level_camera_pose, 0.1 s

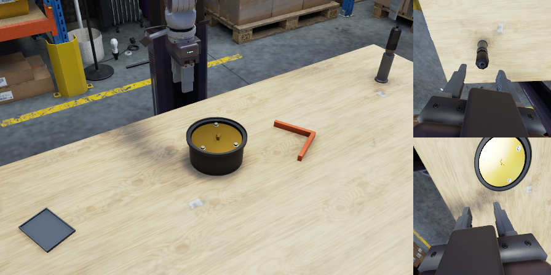R -61 526 904, -1 100 1, 46 2 -89, 46. L 658 500 1313, 1 100 0, -95 1 -30, 62. Base. Camera 1517, 0 62 79, 100 0 0
R485632476499600501546502411046 L664625578501600500405501470062 B500500500

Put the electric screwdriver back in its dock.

done
